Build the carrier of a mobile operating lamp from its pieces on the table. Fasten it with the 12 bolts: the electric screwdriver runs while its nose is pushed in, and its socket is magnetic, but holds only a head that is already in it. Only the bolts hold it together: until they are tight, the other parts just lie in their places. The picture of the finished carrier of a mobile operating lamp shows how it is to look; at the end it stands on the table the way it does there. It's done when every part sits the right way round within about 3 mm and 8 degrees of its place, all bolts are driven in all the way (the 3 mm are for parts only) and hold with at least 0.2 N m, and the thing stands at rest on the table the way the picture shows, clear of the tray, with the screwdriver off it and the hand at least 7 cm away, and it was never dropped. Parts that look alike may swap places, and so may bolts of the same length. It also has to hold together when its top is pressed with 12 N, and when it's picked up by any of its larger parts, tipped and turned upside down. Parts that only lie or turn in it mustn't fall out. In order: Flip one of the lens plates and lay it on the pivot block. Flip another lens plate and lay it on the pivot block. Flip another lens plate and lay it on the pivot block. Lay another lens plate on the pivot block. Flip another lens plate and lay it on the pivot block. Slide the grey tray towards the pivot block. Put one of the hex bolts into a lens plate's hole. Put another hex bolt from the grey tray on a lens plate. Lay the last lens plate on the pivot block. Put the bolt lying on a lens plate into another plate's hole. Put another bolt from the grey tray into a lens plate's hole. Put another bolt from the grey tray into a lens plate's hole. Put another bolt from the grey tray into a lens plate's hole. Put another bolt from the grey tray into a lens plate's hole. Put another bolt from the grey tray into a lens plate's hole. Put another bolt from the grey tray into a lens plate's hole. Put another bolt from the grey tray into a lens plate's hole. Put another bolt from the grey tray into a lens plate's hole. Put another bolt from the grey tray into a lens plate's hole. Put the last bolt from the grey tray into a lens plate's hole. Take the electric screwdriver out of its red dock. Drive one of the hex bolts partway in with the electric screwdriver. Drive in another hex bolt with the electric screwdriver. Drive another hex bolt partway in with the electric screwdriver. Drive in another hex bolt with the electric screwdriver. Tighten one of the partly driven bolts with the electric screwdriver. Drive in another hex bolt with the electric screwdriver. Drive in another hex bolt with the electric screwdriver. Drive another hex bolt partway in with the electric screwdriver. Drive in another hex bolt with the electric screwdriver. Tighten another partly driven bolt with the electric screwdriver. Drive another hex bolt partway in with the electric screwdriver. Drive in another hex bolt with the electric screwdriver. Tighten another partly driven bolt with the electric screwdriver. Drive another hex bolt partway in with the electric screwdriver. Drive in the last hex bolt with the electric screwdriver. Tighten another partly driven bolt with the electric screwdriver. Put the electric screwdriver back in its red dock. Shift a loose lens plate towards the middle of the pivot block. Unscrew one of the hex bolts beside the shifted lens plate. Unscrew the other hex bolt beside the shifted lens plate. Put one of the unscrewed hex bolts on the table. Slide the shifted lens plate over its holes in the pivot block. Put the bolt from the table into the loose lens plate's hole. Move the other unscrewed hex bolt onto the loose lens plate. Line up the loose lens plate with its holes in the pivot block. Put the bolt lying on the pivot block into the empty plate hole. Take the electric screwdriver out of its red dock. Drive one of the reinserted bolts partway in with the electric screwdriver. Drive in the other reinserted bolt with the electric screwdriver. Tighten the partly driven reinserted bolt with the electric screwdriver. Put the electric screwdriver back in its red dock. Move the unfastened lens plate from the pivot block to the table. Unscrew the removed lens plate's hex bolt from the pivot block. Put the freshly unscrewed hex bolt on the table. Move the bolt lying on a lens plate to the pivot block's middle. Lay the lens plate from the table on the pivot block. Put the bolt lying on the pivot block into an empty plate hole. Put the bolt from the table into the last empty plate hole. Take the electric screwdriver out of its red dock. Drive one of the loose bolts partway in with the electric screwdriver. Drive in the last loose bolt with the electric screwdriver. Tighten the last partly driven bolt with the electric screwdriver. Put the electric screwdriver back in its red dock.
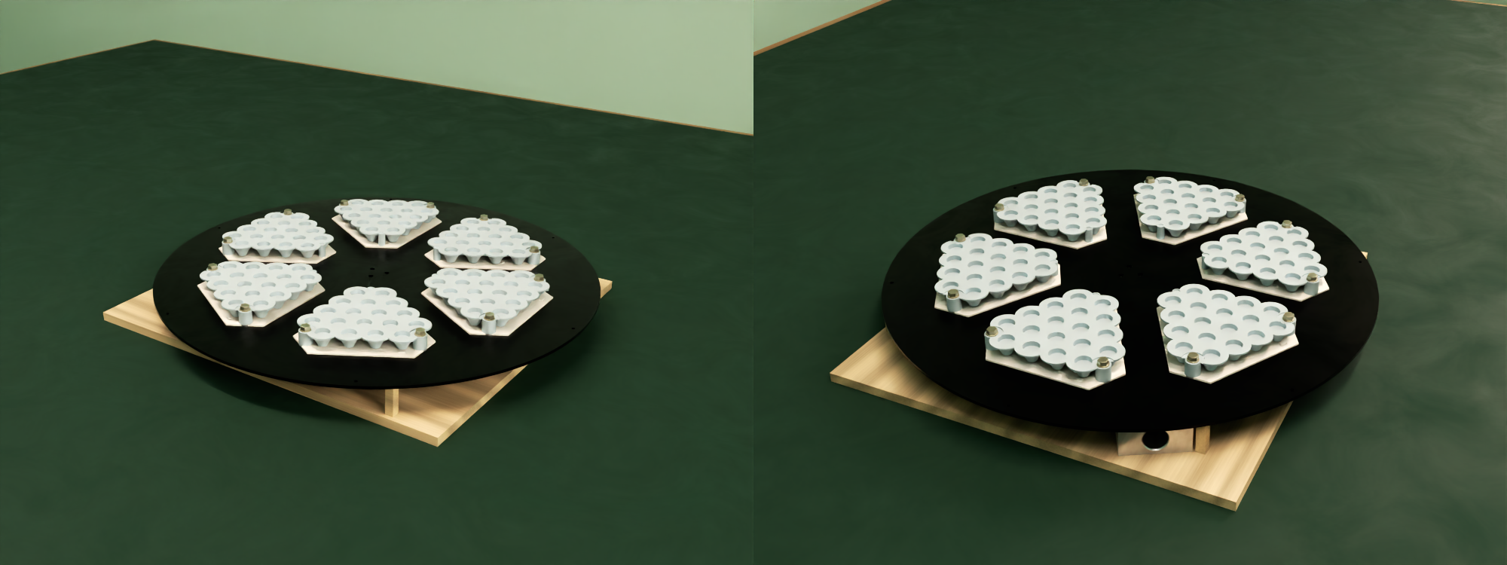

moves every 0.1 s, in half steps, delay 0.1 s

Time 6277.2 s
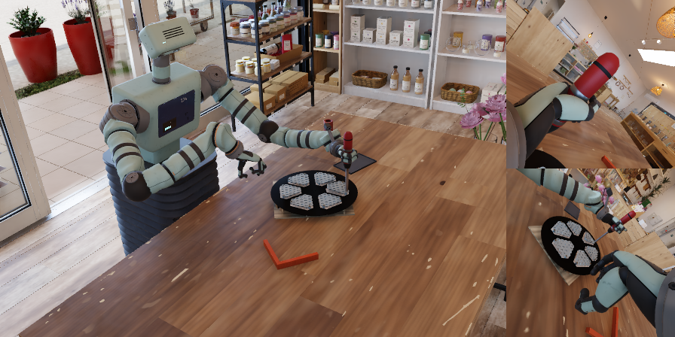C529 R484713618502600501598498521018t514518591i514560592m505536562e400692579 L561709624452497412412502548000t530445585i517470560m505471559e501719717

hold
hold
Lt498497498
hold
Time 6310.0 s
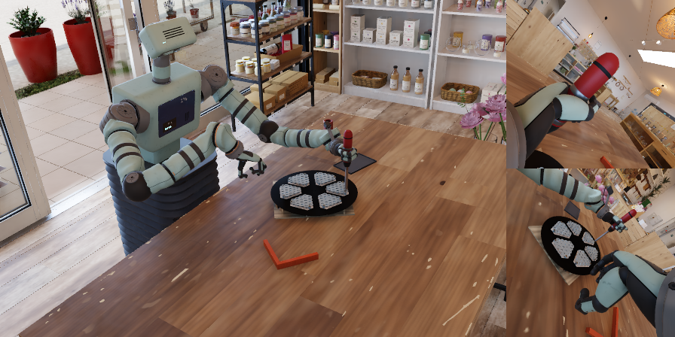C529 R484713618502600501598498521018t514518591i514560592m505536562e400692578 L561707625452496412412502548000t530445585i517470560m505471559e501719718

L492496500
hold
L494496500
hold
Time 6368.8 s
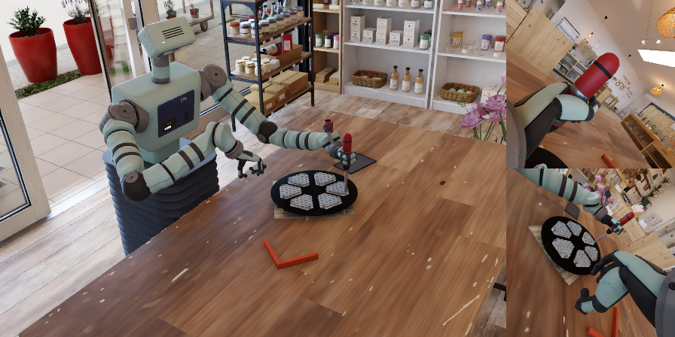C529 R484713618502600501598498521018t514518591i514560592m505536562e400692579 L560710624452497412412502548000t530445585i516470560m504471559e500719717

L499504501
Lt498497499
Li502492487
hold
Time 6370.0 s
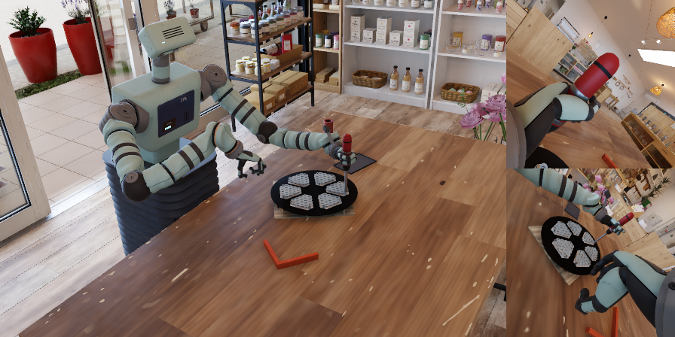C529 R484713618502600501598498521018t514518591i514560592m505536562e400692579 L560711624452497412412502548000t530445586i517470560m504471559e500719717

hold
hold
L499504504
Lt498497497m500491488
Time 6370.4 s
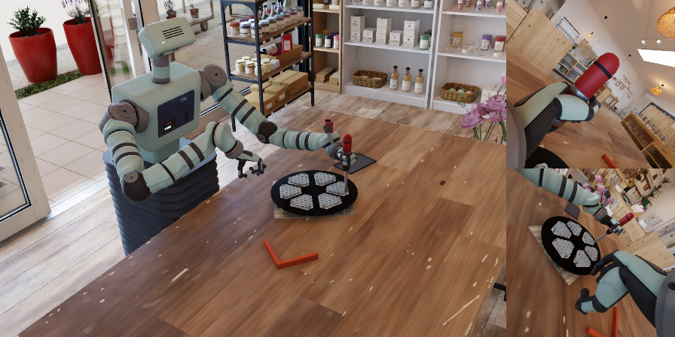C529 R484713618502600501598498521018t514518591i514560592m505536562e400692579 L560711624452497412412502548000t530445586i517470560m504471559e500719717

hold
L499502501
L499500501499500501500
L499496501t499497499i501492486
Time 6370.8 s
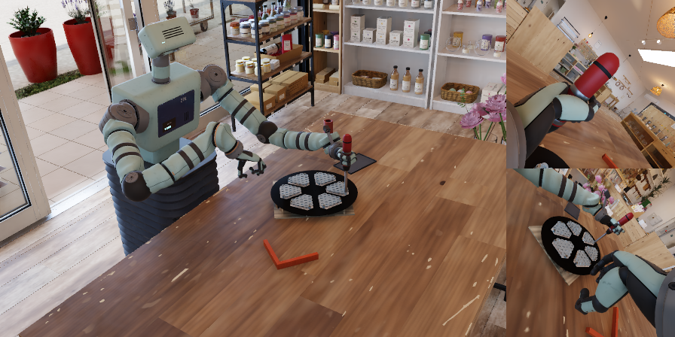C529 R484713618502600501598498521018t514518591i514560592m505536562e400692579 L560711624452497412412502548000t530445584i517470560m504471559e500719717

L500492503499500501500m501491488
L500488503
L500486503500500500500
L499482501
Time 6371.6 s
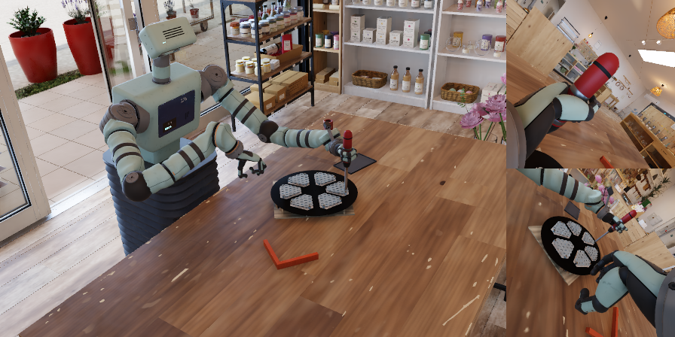C529 R484713618502600501598498521018t514518591i514560592m505536562e400692578 L561707624452497412412501548000t530445585i516470560m505471559e501719718

hold
L496496501
Li502492486
hold
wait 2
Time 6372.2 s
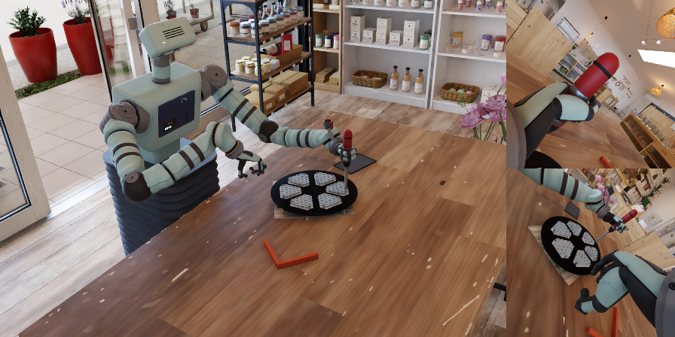C529 R484713618502600501598498521018t514518591i514560592m505536562e400692578 L561707624452497412412501548000t530445585i517470560m504471559e501719718

hold
hold
hold
hold
hold
Lm499491488
hold
hold
hold
Lm500491488
hold
hold
Lm501491488
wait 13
Lm500491488
hold
hold
hold
hold
hold
Lt498496498
hold
hold
hold
hold
hold
hold
hold
Lt498497498
hold
hold
hold
Li501492487
Lm499491489
hold
hold
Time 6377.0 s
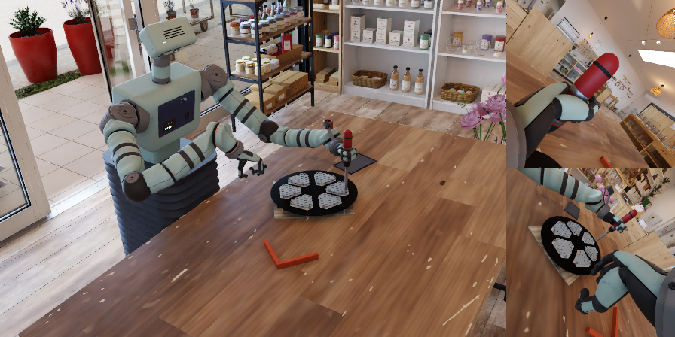C529 R484713618502600501598498521018t514518591i514560592m505536562e400692578 L561707624452497412412501548000t530445585i516470560m504471559e501719718

hold
hold
Lm501491488
hold
hold
hold
hold
hold
Li502492486
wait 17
Lt499497498
hold
hold
hold
L497496503
L497500503
L497504503
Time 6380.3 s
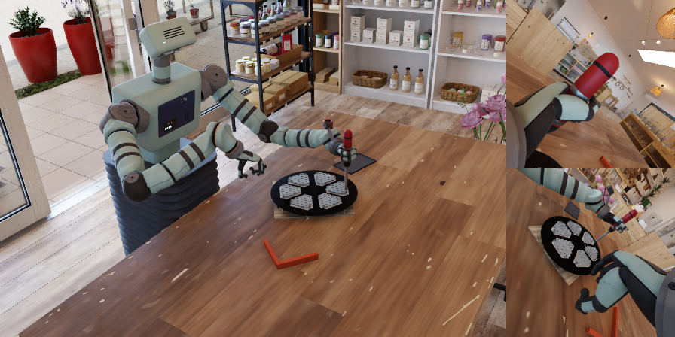C529 R484713618502600501598498521018t514518591i514560592m505536562e400692578 L561707624452497412412501548000t530445585i517470560m505471559e501719718

L497504503
L496504501
L496504501
L499504501500500500500
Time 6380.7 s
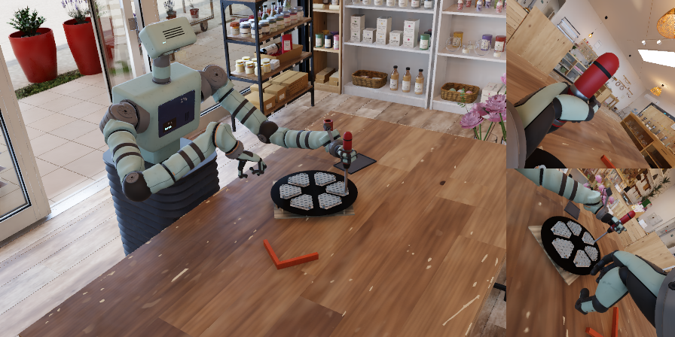C529 R484713618502600501598498521018t514518591i514560592m505536562e400692578 L560709624452496412412501548000t530445585i517470560m505471559e500720718

L499506501t499496498
L497510500
L497510500499500501500
L499510501
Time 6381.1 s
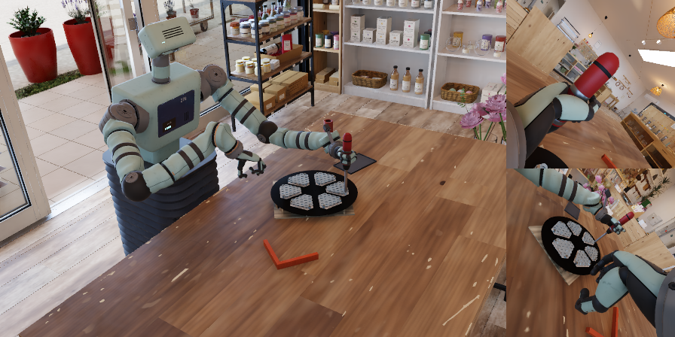C529 R484713618502600501598498521018t514518591i514560592m505536562e400692579 L560710624452497412412502548000t531445585i517470560m505471559e500719717

hold
hold
L499504501t498497498
hold
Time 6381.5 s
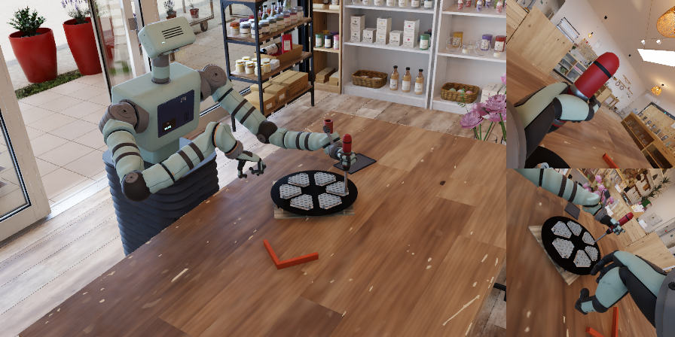C529 R484713618502600501598498521018t514518591i514560592m505536562e400692579 L560711624452497412412502548000t531445585i517470560m505471559e500719717

L497504503
hold
L497504503
Lm499491488
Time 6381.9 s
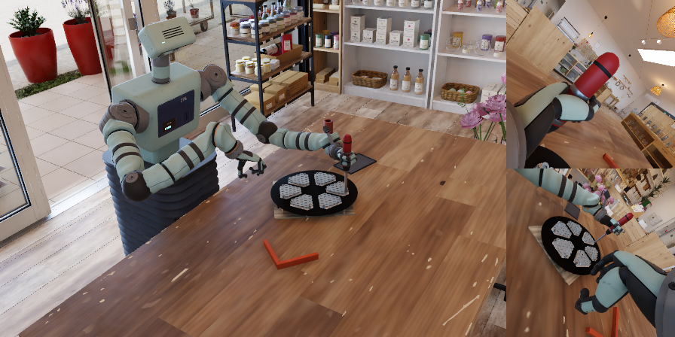C529 R484713618502600501598498521018t514518591i514560592m505536562e400692579 L560711624452497412412502548000t530445585i517470560m505471559e500720717

L499506501
hold
Lt498497499
hold
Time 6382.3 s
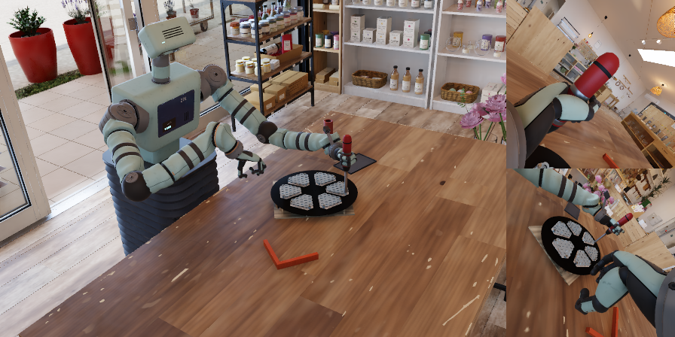C529 R484713618502600501598498521018t514518591i514560592m505536562e400692579 L560712624452497412412502548000t530445585i517470560m504471559e500720717

hold
L497502503m500492488
L497498503
L499494501499500501500
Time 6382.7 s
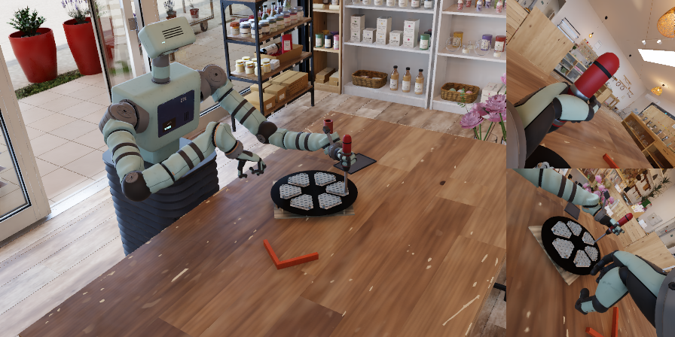C529 R484713618502600501598498521018t514518591i514560592m505536562e400692579 L560711624452497412412502548000t530445586i517470560m504471559e500720717

L499490501
L499488501
L499486501500500500500
L497482503500500500500
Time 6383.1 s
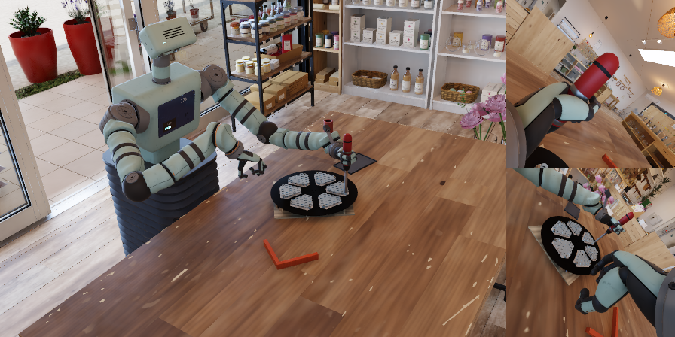C529 R484713618502600501598498521018t514518591i514560592m505536562e400692578 L561710624452497412412501548000t530445586i517470560m504471559e500720717

L496482501m501491488
L496484501
L499486501
L499490501
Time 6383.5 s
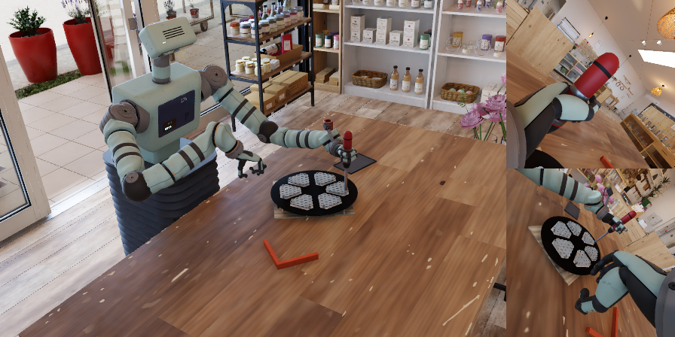C529 R484713618502600501598498521018t514518591i514560592m505536562e400692578 L560707624452496412412501548000t530445586i517470560m505471559e501719718

hold
hold
hold
hold
hold
hold
Lt498496498
Lm500491488
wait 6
Lm499491488
hold
hold
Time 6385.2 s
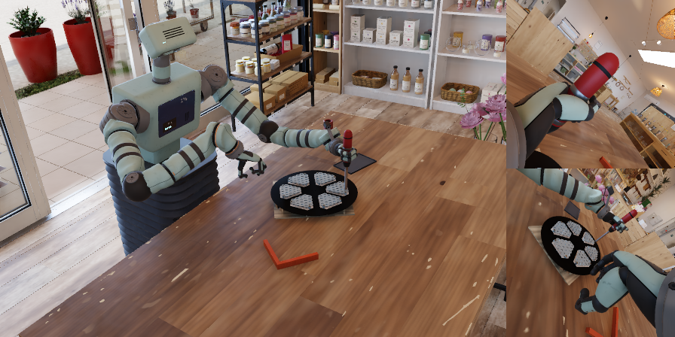C529 R484713618502600501598498521018t514518591i514560592m505536562e400692578 L561707624452496412412501548000t530445586i517470560m504471559e501719718

hold
Lt498496497
hold
Lm501492488
hold
hold
Lt498497498
hold
hold
hold
hold
hold
hold
Lm500491488
Lt499498499
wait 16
Lt499497499
hold
hold
hold
hold
hold
Lt498496498
hold
hold
hold
hold
hold
hold
hold
Lt498496497
hold
L497492503
L499490504
L500488511501498499500m500491489
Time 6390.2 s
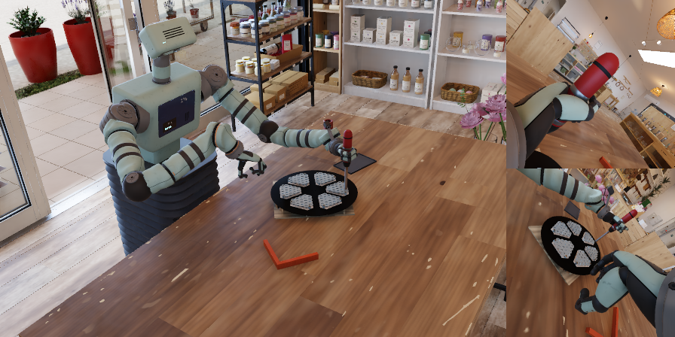C529 R484713618502600501598498521018t514518591i514560592m505536562e400692578 L561707624452496412412501548000t530445585i517470560m505471559e501719718

L501488530500492497500
L501490550500486497500
L504490564500482500500
L504492564500482500500
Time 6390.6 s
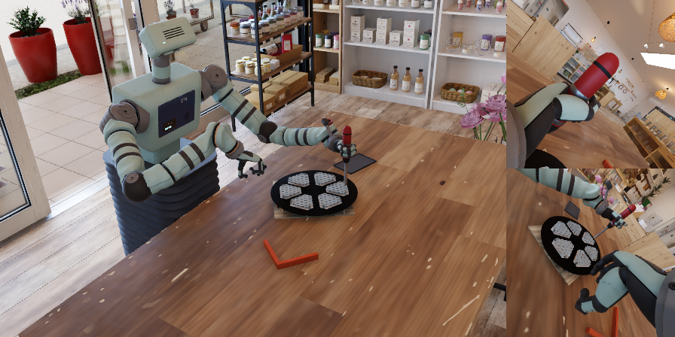C529 R484713618502600501598498521018t514518591i514560592m505536562e400692578 L562705632459497409409502541000t530445585i517470560m505471559e499724728

L501500547500488500500
L500506528500492500500t498497499
L498508513
L496504504
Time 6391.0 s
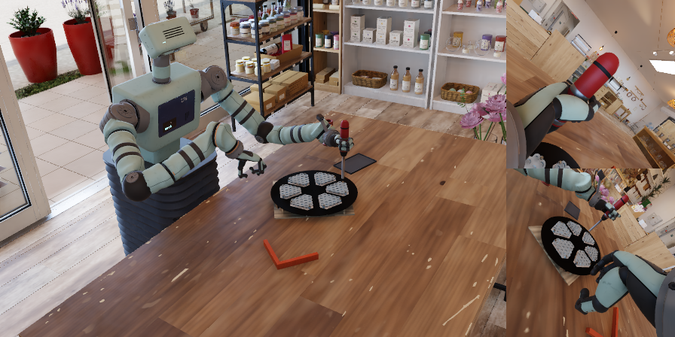C529 R484713618502600501598498521018t514518591i514560592m505536562e400692578 L563707641468497405405502532000t530445585i517470560m505471559e496727734

hold
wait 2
L497496500
Lm500491488
hold
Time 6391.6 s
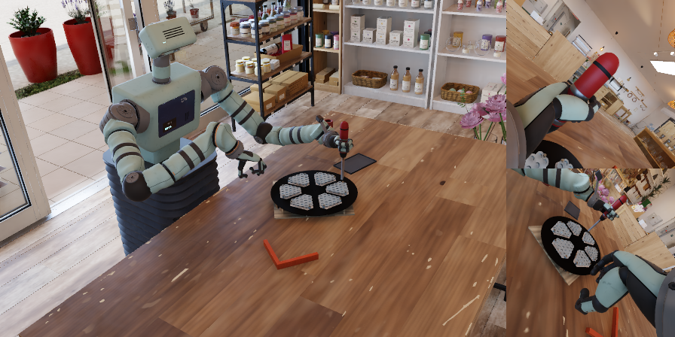C529 R484713618502600501598498521018t514518591i514560592m505536562e400692578 L563707641468497405405502532000t530445586i517470560m505471559e496728734

Lt499497498
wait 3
L497494500501500499500
hold
hold
L497496503
hold
Lt498497498
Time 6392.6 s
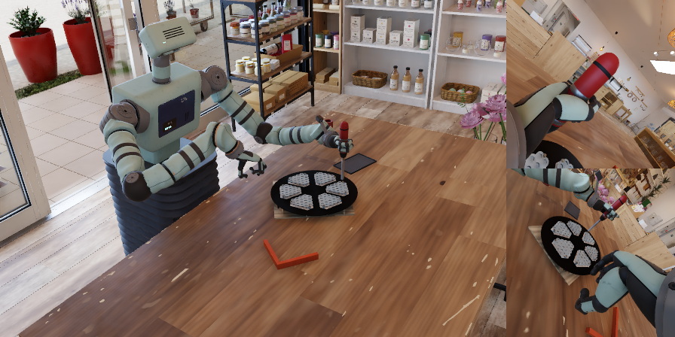C529 R484713618502600501598498521018t514518591i514560592m505536562e400692578 L563707641468497405405502532000t530445585i516470559m504471559e496728734

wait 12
Li501492485
hold
hold
hold
hold
hold
hold
hold
Li502492486
hold
hold
hold
hold
hold
hold
hold
hold
hold
Lm501491488
hold
hold
hold
hold
hold
hold
hold
Lm500491488
hold
hold
hold
hold
Lm500491489
hold
hold
hold
Lt499497498
hold
hold
hold
Lm499491488
hold
Li502492487
hold
hold
Lm500491489
hold
Lt498496498m501491489
hold
hold
L499496499
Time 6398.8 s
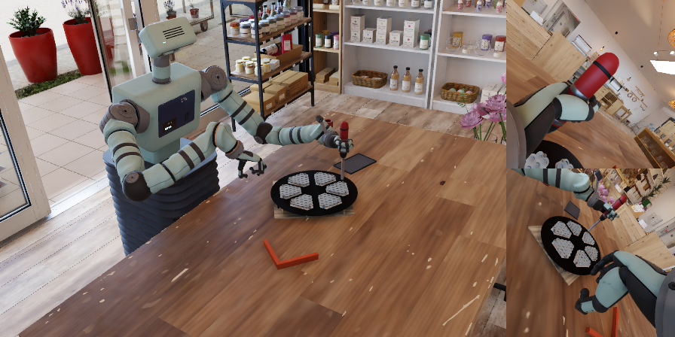C529 R484713618502600501598498521018t514518591i514560592m505536562e400692578 L563707641468497405405502532000t530445585i517470560m505471559e496728734

L501500499i501492487
L501502501
L499502501
L499500501
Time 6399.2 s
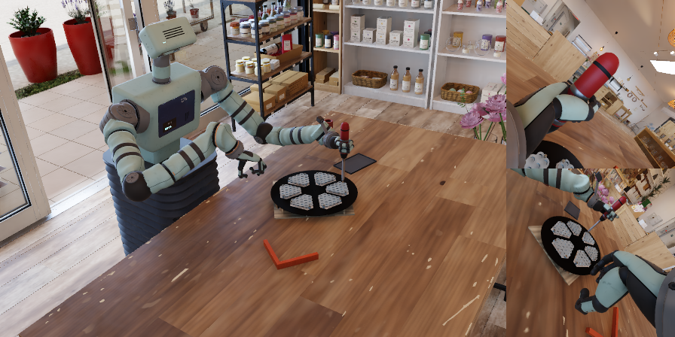C529 R484713618502600501598498521018t514518591i514560592m505536562e400692578 L563708641468497405405502532000t530445585i516470560m505471559e496728733

L499498501
hold
Lm500491488
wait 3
Lt499497499i502492486
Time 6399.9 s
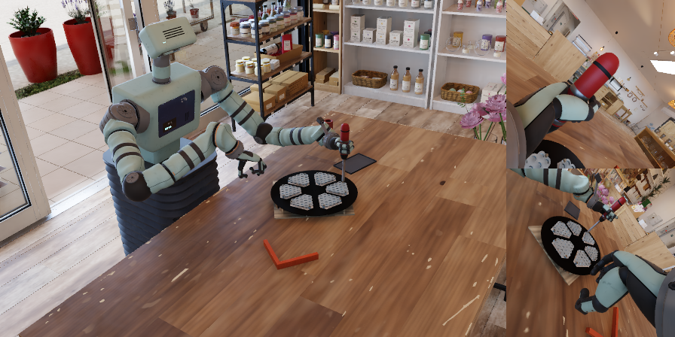C529 R484713618502600501598498521018t514518591i514560592m505536562e400692578 L563709641468497405405502532000t530445586i516470560m505471559e496728733

hold
hold
hold
hold
hold
hold
Lt498496497
hold
hold
hold
hold
hold
hold
hold
hold
hold
hold
Lt498497499
hold
hold
hold
hold
hold
Lt498497498
Li501492486
hold
hold
hold
hold
hold
hold
hold
hold
Lt499497498
Li502492486
hold
Lm499491488
hold
hold
hold
Lm500491488
hold
Lm501491488
hold
hold
hold
hold
hold
Lt498497498
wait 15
Lt499498499
hold
hold
hold
hold
Lt498497499
hold
hold
hold
hold
hold
hold
hold
L496494501t499496498
hold
L496496501
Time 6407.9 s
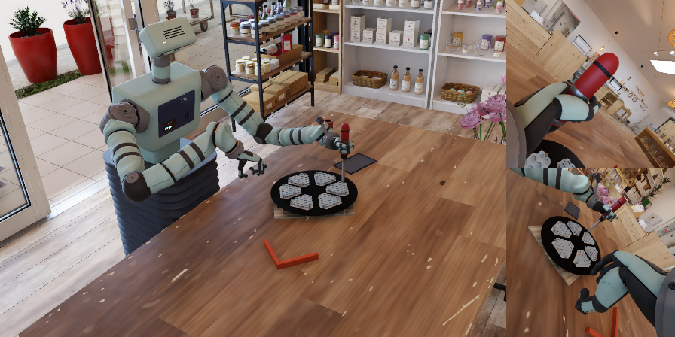C529 R484713618502600501598498521018t514518591i514560592m505536562e400692578 L563709641468497405405502532000t530445586i517470560m505471559e496728733

hold
hold
L496494501t498496497
Lm499491488
hold
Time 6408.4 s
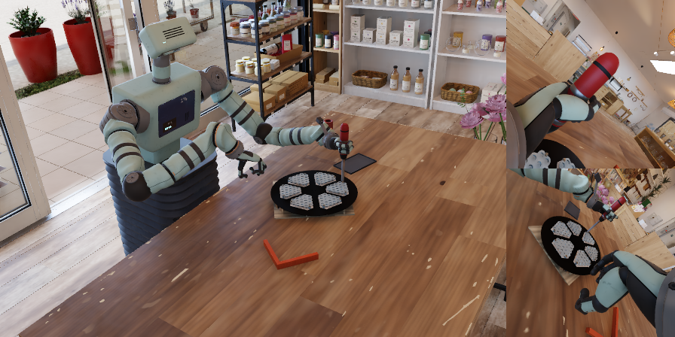C529 R484713618502600501598498521018t514518591i514560592m505536562e400692578 L563709641468497405405502532000t530445585i517470560m504471559e496728733

hold
hold
hold
Lm501491489
hold
hold
hold
Lt498497499
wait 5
Li501492486
hold
hold
hold
Lm500491488
hold
hold
hold
Lt499497497
hold
Li502492486
hold
hold
Lt498497499
hold
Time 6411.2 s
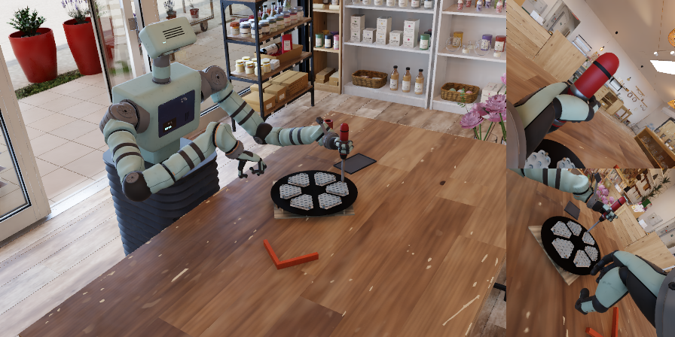C529 R484713618502600501598498521018t514518591i514560592m505536562e400692578 L563709641468497405405502532000t530445585i517470560m505471559e496728733

hold
hold
hold
hold
hold
hold
hold
hold
hold
Lt499497499
hold
hold
hold
hold
hold
hold
Lt498496497
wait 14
Lt499497499
hold
hold
hold
hold
hold
hold
Lt498496497
hold
hold
hold
hold
L497496500
L499496499
L499496499
hold
L497496500
hold
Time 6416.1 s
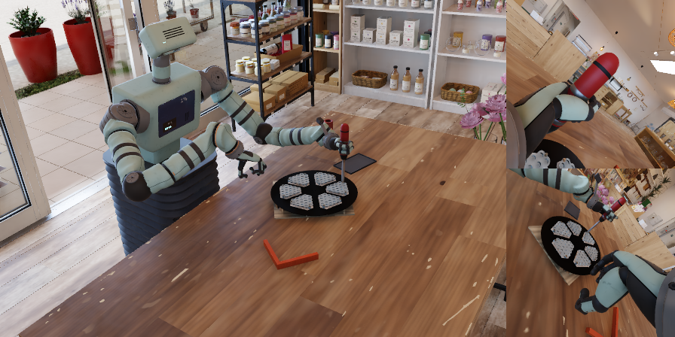C529 R484713618502600501598498521018t514518591i514560592m505536562e400692578 L563709641468497405405502532000t530445586i517470560m505471559e496728733

hold
Lt498497499
hold
hold
hold
hold
hold
Li501492486
hold
Lt499496498
hold
hold
hold
hold
Lt498496497
hold
Li502492486
hold
hold
hold
hold
Lt499497498
hold
hold
hold
hold
hold
hold
hold
hold
hold
Lt498498499
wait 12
Lt498497498
hold
hold
hold
hold
Lt499497499
hold
hold
hold
L496498501
L496500501
L499502501499500499500
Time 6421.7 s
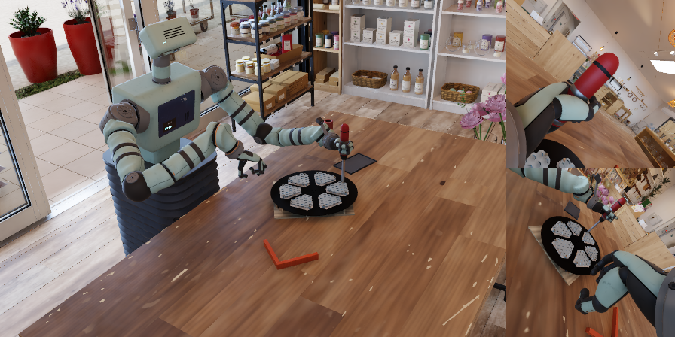C529 R484713618502600501598498521018t514518591i514560592m505536562e400692578 L563710641468497405405502532000t530445586i517470560m505471559e495728733

L499506501
L499508501t498496498
L500510503499500501500
L501508501
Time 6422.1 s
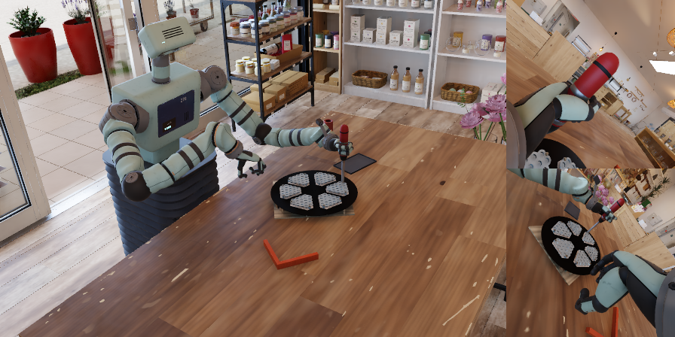C529 R484713618502600501598498521018t514518591i514560592m505536562e400692579 L563710641468497405405503532000t530445586i517470560m505471559e495728732

L500504500
L499504501
L499504501m499491488
Lt498496497
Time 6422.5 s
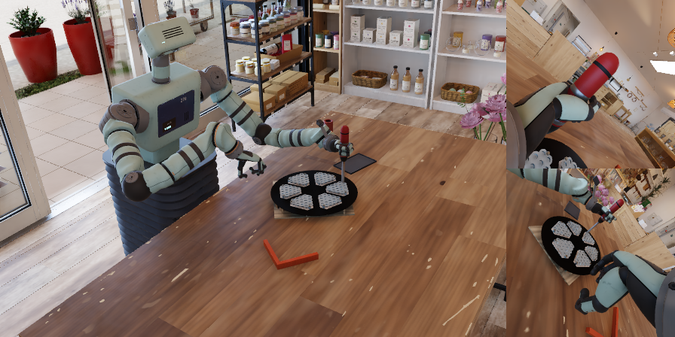C529 R484713618502600501598498521018t514518591i514560592m505536562e400692579 L563711641468497405405503532000t530445586i517470560m505471559e495728732

hold
L499504501
hold
L499504501
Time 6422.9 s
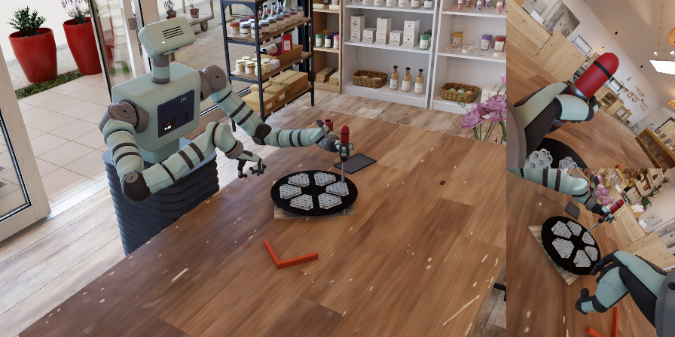C529 R484713618502600501598498521018t514518591i514560592m505536562e400692579 L563711641468497405405502532000t530445585i517470560m504471559e495728732

Lm500491488
Li501492486
Lt498498499
hold
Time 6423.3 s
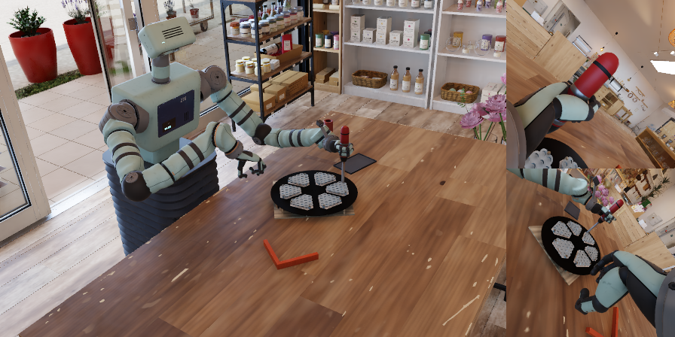C529 R484713618502600501598498521018t514518591i514560592m505536562e400692579 L563711641468497405405502532000t530445585i516470560m504471559e495728732

L499502501
L499498501
L497494503500500500500
L497492503t498497499
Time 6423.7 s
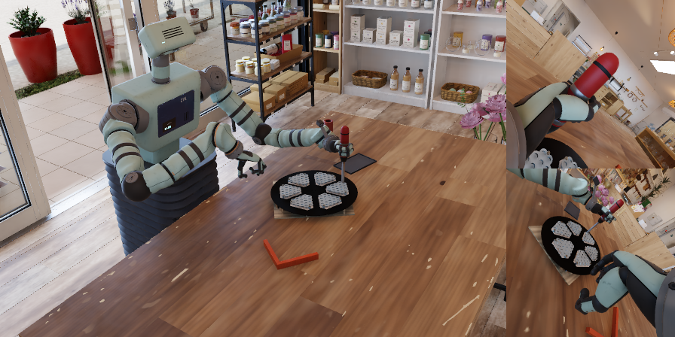C529 R484713618502600501598498521018t514518591i514560592m505536562e400692579 L563711641468497405405502532000t530445585i516470560m504471559e495728732

L499492501
L499488501
L497484503m501491488
L497482503t498497498
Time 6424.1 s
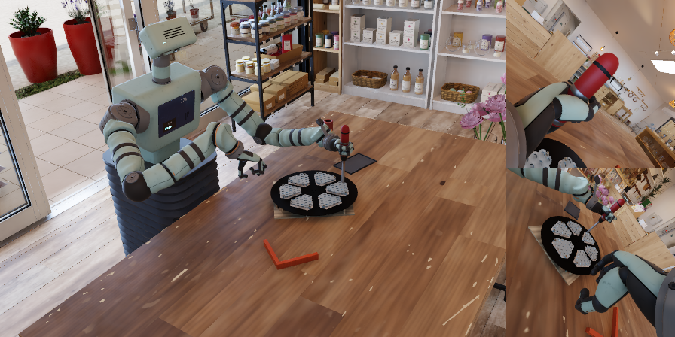C529 R484713618502600501598498521018t514518591i514560592m505536562e400692578 L563710641468497405405502532000t530445586i516470560m504471559e496728733

L496484501
L496486501
L497488500i502492486
hold
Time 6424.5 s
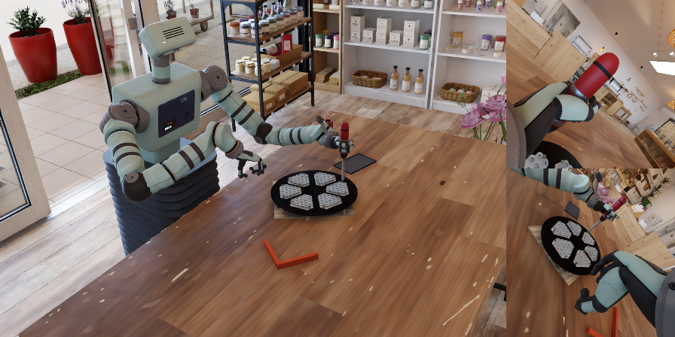C529 R484713618502600501598498521018t514518591i514560592m505536562e400692578 L563707641468496405405502532000t529445586i516470560m505471559e496727733

hold
hold
hold
Lm500491488
hold
hold
hold
hold
hold
Lt499496498
hold
hold
hold
hold
Lt498496497
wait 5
Lt499497498
hold
Lm499491488
hold
hold
hold
hold
Lm501491489
hold
Lt498498499
hold
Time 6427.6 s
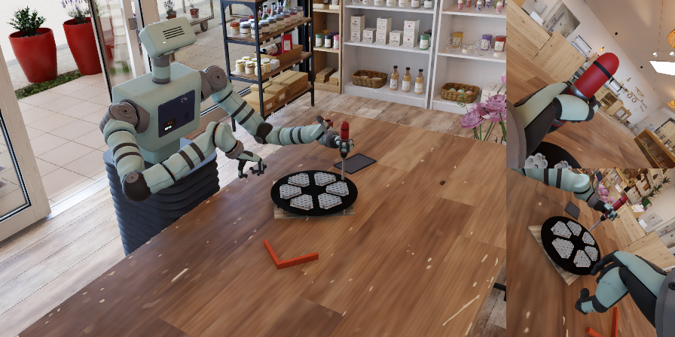C529 R484713618502600501598498521018t514518591i514560592m505536562e400692578 L563707641468496405405502532000t530445585i517470560m505471559e496727733

hold
hold
hold
hold
hold
Lm500491488
hold
hold
hold
Lt499497499
hold
hold
hold
hold
hold
hold
hold
hold
hold
hold
Lt498496498
hold
hold
hold
hold
Lt499496497
hold
hold
hold
hold
hold
hold
hold
hold
hold
Lt498497498
hold
hold
hold
hold
Lt498497499
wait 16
Lt499496498
hold
hold
hold
hold
hold
hold
hold
Lt498496497
hold
hold
hold
hold
Li501492485
hold
Lt498497498
hold
hold
hold
Lt499497499
hold
hold
hold
hold
Li502492486
hold
hold
hold
hold
hold
hold
hold
hold
hold
hold
Lt498496497
hold
hold
hold
hold
hold
hold
hold
Lt498497499
hold
hold
hold
hold
hold
hold
hold
Lt499497498
hold
hold
hold
hold
hold
hold
hold
hold
hold
hold
hold
hold
hold
hold
hold
Lt498496498
hold
Li501492487
hold
hold
hold
hold
hold
hold
hold
Li502492486
hold
hold
hold
hold
hold
hold
hold
hold
hold
hold
hold
hold
Lt498497497
hold
hold
hold
Lt499497499
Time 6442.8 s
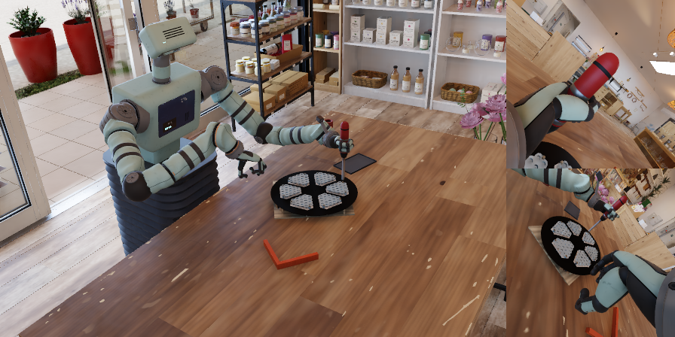C529 R484713618502600501598498521018t514518591i514560592m505536562e400692578 L563707641468496405405502532000t530445586i517470560m505471559e496727733

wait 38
Lt499496498
hold
hold
hold
Lt498496498i502492487
hold
hold
hold
hold
hold
hold
hold
hold
hold
hold
Li501492486
hold
hold
hold
hold
hold
hold
hold
Lt498497498
hold
hold
hold
hold
hold
Li502492486
hold
hold
hold
hold
hold
hold
Lt499497498
hold
hold
hold
hold
hold
hold
hold
hold
hold
L497494503
L494490506503502500500
L483486514503504500500
